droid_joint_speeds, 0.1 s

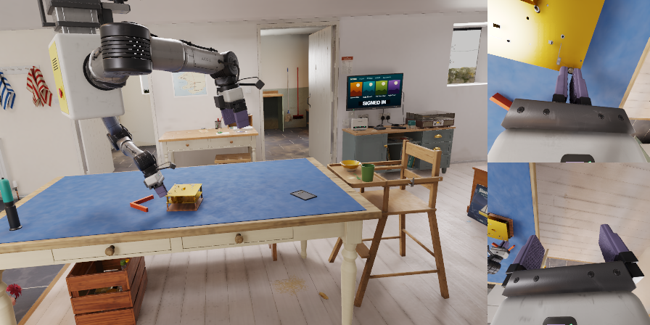R joints 73 102 -78 128 84 -76 37, 330 -499 453, 17 -3 -98, -17 -99 0, 94. L joints 22 28 -91 111 3 -72 60, 245 28 88, 32 -20 -93, -54 -84 -1, 8. Torso joints 696. Base. Camera -208 -1332 587, 54 80 -26, 82 -57 -5

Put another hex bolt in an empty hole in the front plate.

[0.00, 0.01, 0.00, -0.01, 0.00, -0.01, -0.01, 0.00, 0.00, -0.01, 0.00, -0.01, 0.00, 0.00, 0.00, 0.75, 0.000, 0.000, 0.000, 0.00]
